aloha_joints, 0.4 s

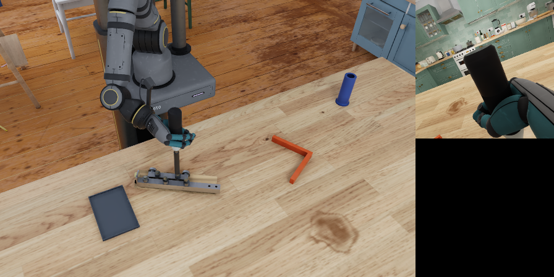R joints 38 20 2 120 94 61 -60, 496 -76 178, 30 87 -38, 94 -34 -4, 0, tips 12 39 101, 18 38 103, 4 37 102. Torso joints 464. Base. Camera 1116 -384 846, -62 36 -70, 49 87 1
[0.669, 0.351, 0.027, 2.095, 1.639, 1.072, -1.043, 0.00, 0.012, 0.039, 0.101, 0.018, 0.038, 0.103, 0.004, 0.037, 0.102, 0.464, 0.000, 0.000, 0.000]

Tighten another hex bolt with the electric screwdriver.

[0.695, 0.364, 0.004, 2.038, 1.588, 1.114, -0.988, 0.00, 0.021, 0.061, 0.089, 0.015, 0.011, 0.082, 0.004, 0.031, 0.098, 0.464, 0.000, 0.000, 0.000]
